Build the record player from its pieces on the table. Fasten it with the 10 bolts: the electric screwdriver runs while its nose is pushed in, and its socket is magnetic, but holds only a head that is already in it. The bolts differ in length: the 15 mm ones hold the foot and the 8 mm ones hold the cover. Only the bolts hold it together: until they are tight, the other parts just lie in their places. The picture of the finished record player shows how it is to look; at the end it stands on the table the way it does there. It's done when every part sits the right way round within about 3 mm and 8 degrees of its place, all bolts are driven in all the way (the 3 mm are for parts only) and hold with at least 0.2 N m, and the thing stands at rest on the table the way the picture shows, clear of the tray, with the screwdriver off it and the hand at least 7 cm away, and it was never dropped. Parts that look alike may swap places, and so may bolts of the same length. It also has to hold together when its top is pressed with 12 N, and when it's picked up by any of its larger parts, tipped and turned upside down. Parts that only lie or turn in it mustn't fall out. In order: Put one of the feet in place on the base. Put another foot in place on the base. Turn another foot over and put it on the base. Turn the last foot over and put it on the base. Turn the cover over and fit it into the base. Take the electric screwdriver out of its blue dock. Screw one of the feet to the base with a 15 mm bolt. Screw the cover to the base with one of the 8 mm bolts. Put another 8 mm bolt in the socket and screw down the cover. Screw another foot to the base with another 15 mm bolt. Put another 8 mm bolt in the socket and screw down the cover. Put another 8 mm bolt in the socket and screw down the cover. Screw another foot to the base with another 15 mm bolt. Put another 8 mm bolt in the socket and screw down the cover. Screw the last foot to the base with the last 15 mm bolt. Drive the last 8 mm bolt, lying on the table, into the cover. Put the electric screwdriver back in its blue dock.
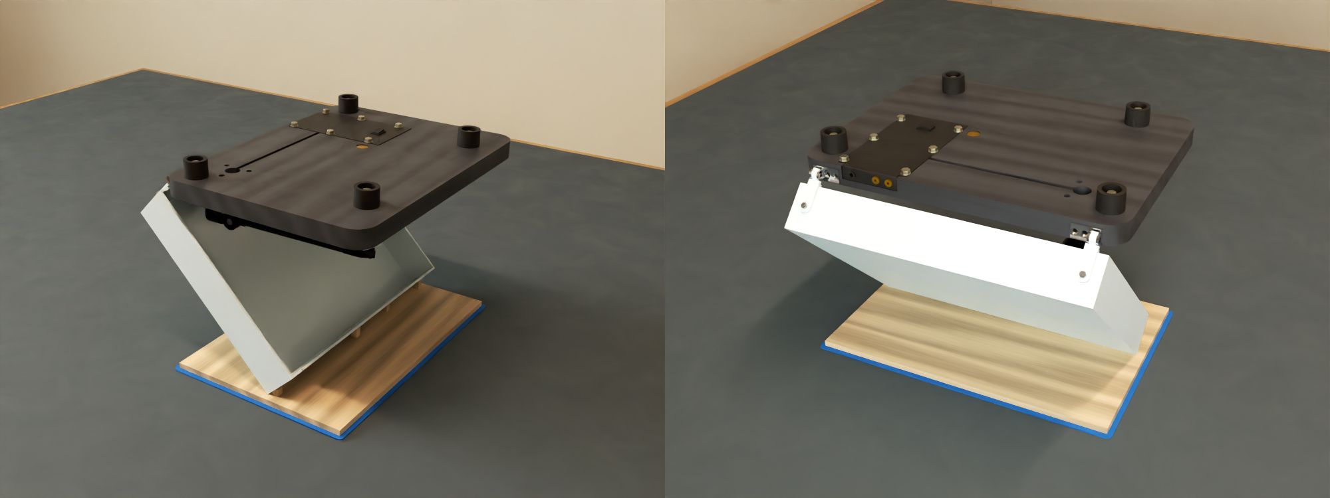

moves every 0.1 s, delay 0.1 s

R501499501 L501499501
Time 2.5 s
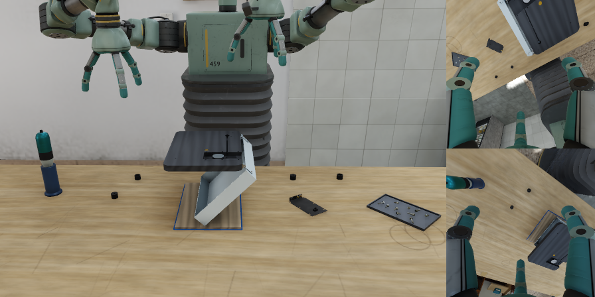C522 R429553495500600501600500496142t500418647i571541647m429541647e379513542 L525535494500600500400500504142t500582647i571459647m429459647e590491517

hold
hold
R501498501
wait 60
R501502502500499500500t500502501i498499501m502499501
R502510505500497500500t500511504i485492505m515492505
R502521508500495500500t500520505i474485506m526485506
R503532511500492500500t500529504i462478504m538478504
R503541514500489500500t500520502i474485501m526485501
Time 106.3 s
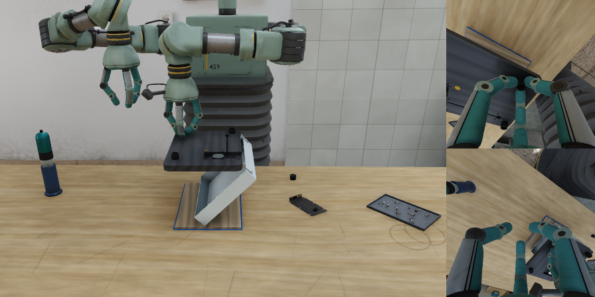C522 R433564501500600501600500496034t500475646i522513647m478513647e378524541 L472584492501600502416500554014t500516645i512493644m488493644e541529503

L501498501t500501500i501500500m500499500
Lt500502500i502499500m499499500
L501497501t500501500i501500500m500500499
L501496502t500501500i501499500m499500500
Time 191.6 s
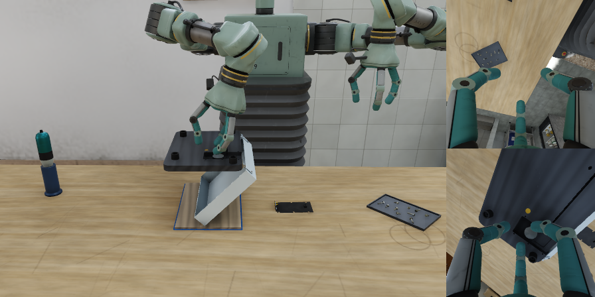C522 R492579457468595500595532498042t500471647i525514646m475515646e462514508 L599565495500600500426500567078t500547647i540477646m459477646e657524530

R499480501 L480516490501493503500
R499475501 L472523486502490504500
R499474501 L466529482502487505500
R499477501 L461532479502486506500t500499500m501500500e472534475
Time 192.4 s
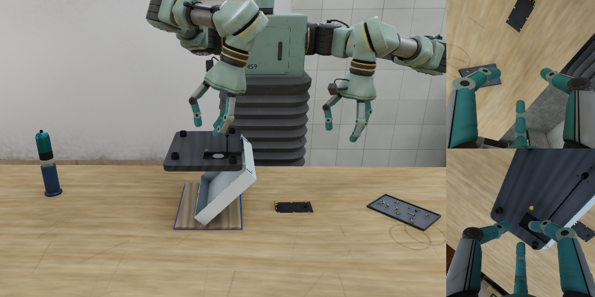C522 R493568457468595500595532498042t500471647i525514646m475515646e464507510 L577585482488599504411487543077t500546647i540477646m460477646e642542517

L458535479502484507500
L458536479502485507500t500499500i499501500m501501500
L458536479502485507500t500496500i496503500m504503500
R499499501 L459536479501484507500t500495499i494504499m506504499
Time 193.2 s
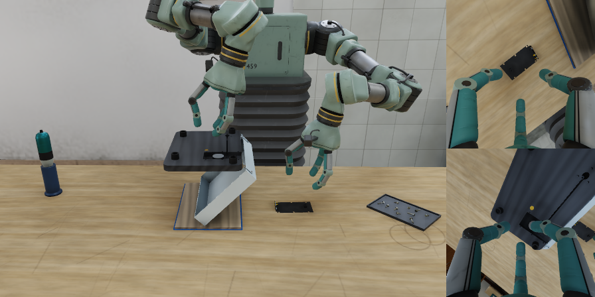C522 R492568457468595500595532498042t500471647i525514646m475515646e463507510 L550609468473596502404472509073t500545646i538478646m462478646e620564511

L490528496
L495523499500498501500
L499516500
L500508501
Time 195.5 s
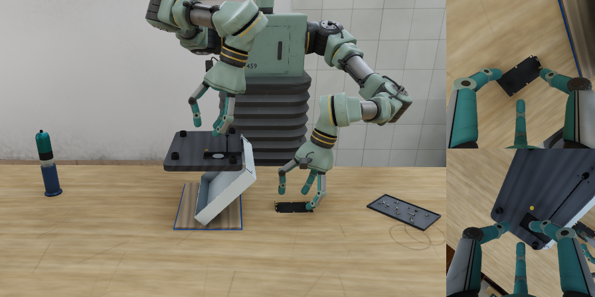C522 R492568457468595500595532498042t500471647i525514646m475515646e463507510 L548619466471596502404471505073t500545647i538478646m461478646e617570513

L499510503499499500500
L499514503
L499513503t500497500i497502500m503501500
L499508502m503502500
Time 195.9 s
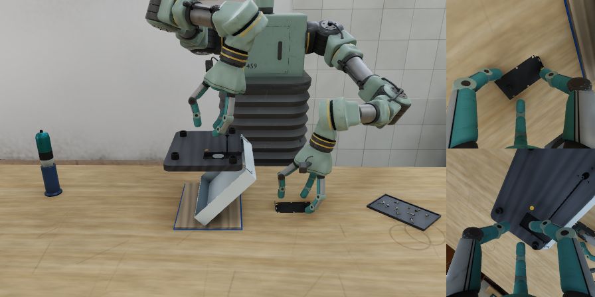C522 R492568457468595500595532498042t500471647i525514646m475515646e463507510 L548624467471596501404471504073t500545647i538478646m462478646e617573514

Lt500496499i494503499m506503499
Lt500495499i494503499m506504499
Lm506503500
Lt500496500i496502500m505502500
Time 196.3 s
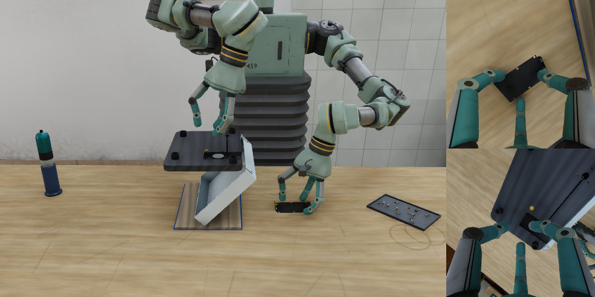C522 R492568457468595500595532498042t500471647i525514646m475515646e463507510 L548625467471596501404471504060t500539646i532481646m467482645e617573514

L500499501t500497500i497502500m504502500
Lt500496500i496502500m504502500
Li497502500m503502500
Lt500496500i496502500m504502500
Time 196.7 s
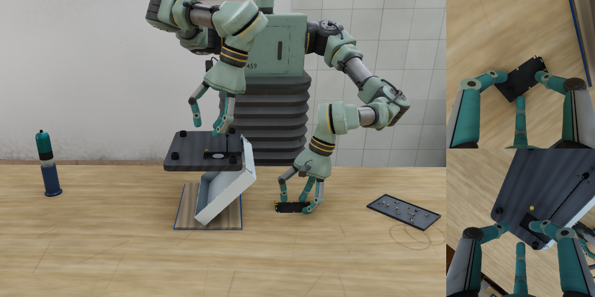C522 R492568457468595500595532498042t500471647i525514646m475515646e463507510 L548625467471596501404471504052t500535646i529484645m471484646e617573514

hold
Lt500497500i496502500m503502500
Lm503501499
Lm503501499
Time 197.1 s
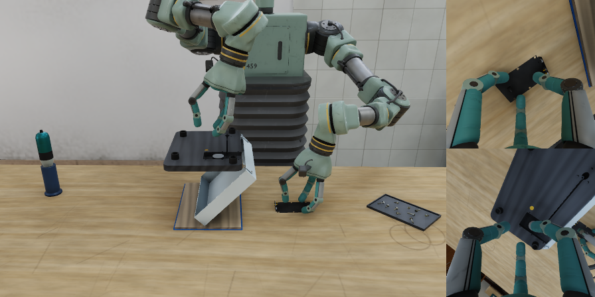C522 R492568457468595500595532498042t500471647i525514646m475515646e463507510 L548625467471596501404471504047t500532646i527485646m473485646e617573514

Lt500499500i497501499
L499498501
L499495501
L499490501
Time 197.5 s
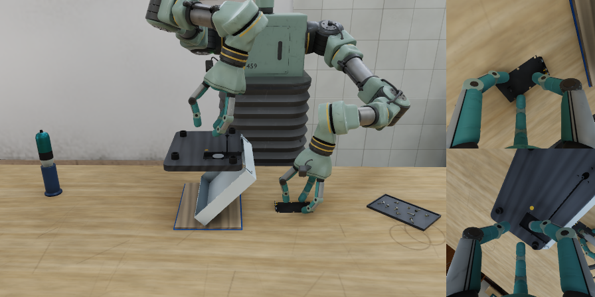C522 R492568457468595500595532498042t500471647i525514646m475515646e463507510 L548625467471596501404471504046t500531646i527485646m473485646e617573514

L500483501e498495496
L500480501
L500480501
L500486501
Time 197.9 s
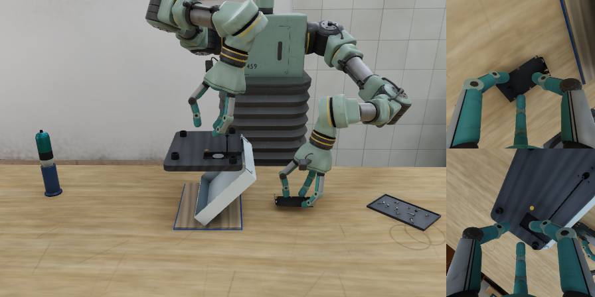C522 R492568457468595500595532498042t500471647i525514646m475515646e463507510 L548619467471596501404471504046t500531646i527485646m473485646e617571513

L500492501
hold
hold
hold
hold
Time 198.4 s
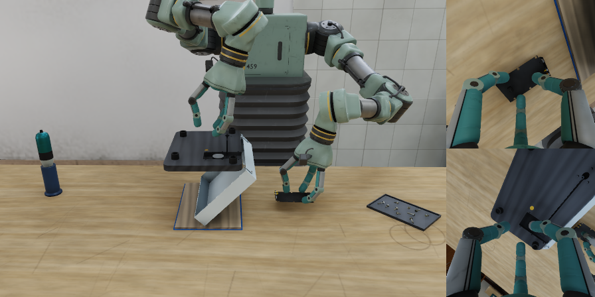C522 R492568457468595500595532498042t500471647i525514646m475515646e463507510 L548617467471596501404471504046t500531646i527485646m473485646e618570513

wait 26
R500498503500501498500i501501500m499500500 L499495501
R500497506501502492500 L499487503
R500497509501503485500t500499500 L497479505501499501500
R499497512501503480500 L497475509504497505500
R499497513500504478500t500499500m499501500 L496475511508495509500
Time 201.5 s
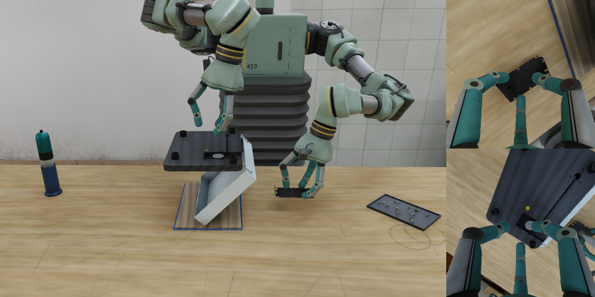C522 R493568459484599502599516495043t500470647i526515646m474515646e456509511 L547611469468595502405468502046t500531646i527485646m473485646e618568512

R500496514500504477500t500499500 L496476513511493513500
R501496514500504477500t500499500i501501500m499501500 L496476515513491515500
R501496513500504477500 L495475517514490516500
R501497513500504477500t500499500i501501500m499500500 L495474519514490516500
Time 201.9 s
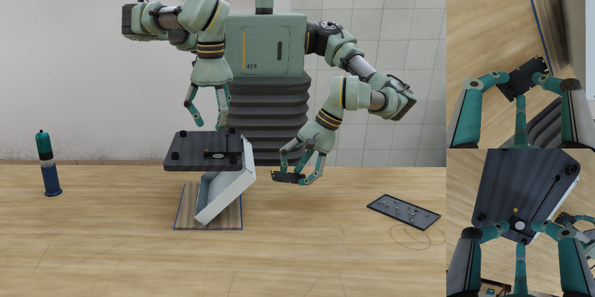C522 R494567463508600502599492491045t500469647i526515646m474516646e442516515 L545604473453588511412455488046t500531646i527485646m473485646e622570514

R501498513500504477500t500499500 L494474519514491516500
R500498514500504477500t500499500i501500500m499500500 L494474519514491516500e503520511
R501498514499504477500t500499500 L493474519514491516500
R501498514499505478500t500498500i502501500m499501500 L494474520514490516500
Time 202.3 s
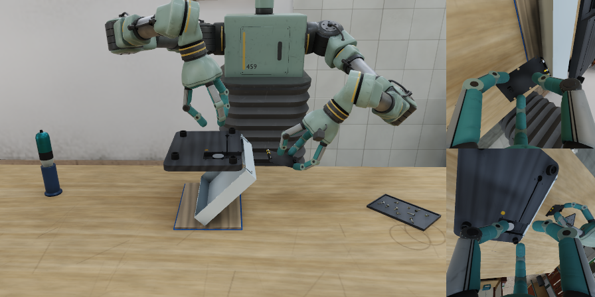C522 R495567467535594501593465486047t500468647i527516646m473516647e430526520 L542595479436575518424442471046t500531646i527485646m473485646e624576518

R502497514498505478500t500499500m499501500 L494474520514490517500
R502497514498505478500t500499500m498501500 L494474519514490517500
R502498514497505477500t500499500 L493475519514491517500
R501499515497505477500i501501500 L493475519514491517500
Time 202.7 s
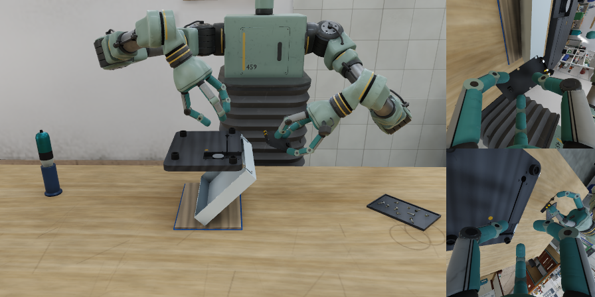C522 R496566472558581496580442482050t500467647i529517647m471517647e420537528 L540585486421557521441435452046t500531646i527485646m473485646e624585524

R501499515497505477500t500499500 L493475519514491516500
R502499516497505478500t500498500i501501500m499501500 L494475519514490516500e487530521
R503499516497505478500 L494474520514490516500
R503499516496505478500t500498500i502501500m498501500 L494475520514490517500
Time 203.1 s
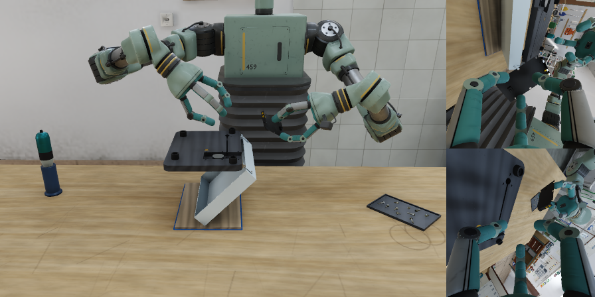C522 R497565476577563489560423480053t500465647i530518647m470517647e412549538 L537577492409537518460435435046t500531646i527485646m473485645e620595531

R503499516495505478500 L493475521514491517500
R503500517495506478500t500499500m498501500 L493475521514491517500
R504500519495506479500t500499500 L493474521514491517500
R505500522495506479500t500498500i502501500 L493475519513491516500
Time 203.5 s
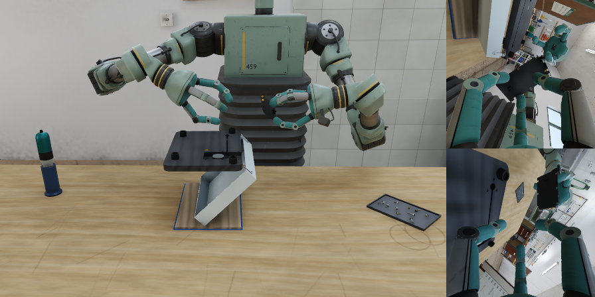C522 R499565483590537479534408482057t500464647i531518647m468518647e407560550 L534566499401513511483442420046t500531646i527485646m473485645e613605540

R507499526494506479500m499501500 L494478517512491515500
R507499528493507479500t500498500i502501500m498501500 L496482513509493512500
R508500530493508479500 L498489509506496507500
R508500531493508480500t500498500i502501500m498501500
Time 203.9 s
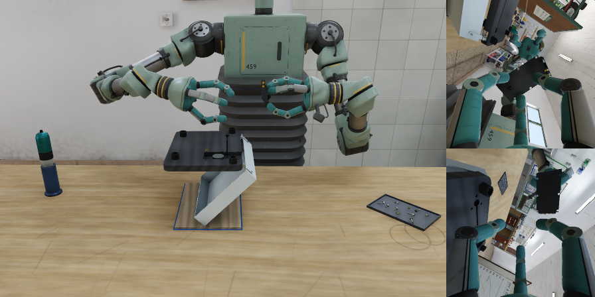C522 R500564490594516471512402487061t500462647i533519647m467519647e404570563 L532561503400500504496450414045t500531646i527485646m473485645e606612547

R510501531493508480500
R510502531492509481500t500497500i503501500m498502500
R511503531491510481500i502501500
R513503531491512483500t500496500i503502500m497502500
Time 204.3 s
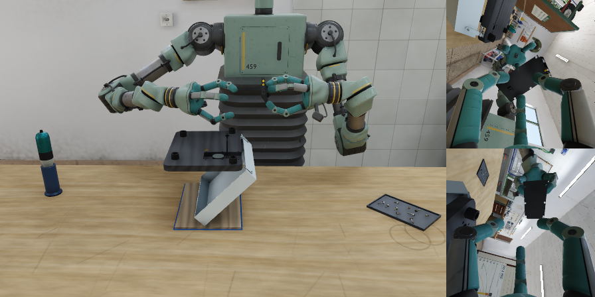C522 R503565501591491460488401495066t500459647i535520647m465520647e406583578 L532561503400500504497450413045t500531646i527485646m473485645e606612547

R517502529492513485500
R522499522493513488500i502501500m497501500
R527495512495510492500
R530492502497506495500
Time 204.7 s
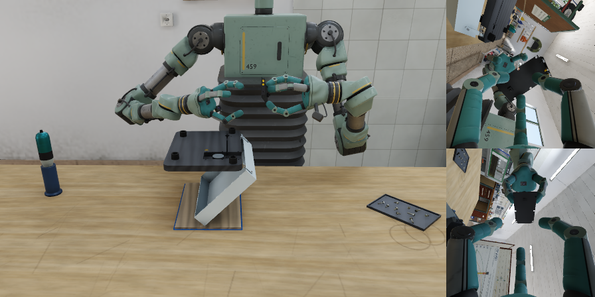C522 R509565508582474449473404507071t500456647i537522647m462522647e415596589 L532561503400500504497450413045t500531646i527485646m473485645e606612547

R527491495499503498500
R520492492500502499500
R511495495
R505497499
